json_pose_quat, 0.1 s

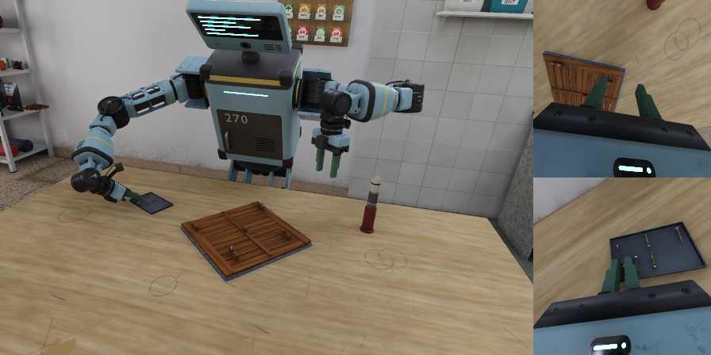R 376 -361 22, -73 34 -59, 42 91 0, 10. L 401 339 244, 1 0 -100, 65 76 0, 50. Base. Camera 1386 384 646, -89 -21 -41, -25 97 4
{"right": {"position": [0.376, -0.361, 0.022], "rotation": [0.443, -0.192, -0.870, -0.098], "gripper": 0.010}, "left": {"position": [0.401, 0.339, 0.244], "rotation": [0.004, 0.346, 0.938, 0.000], "gripper": 0.050}, "base": [0.000, 0.000, 0.000]}

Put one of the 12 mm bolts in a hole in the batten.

{"right": {"rotation": [0.444, -0.181, -0.873, -0.092]}}
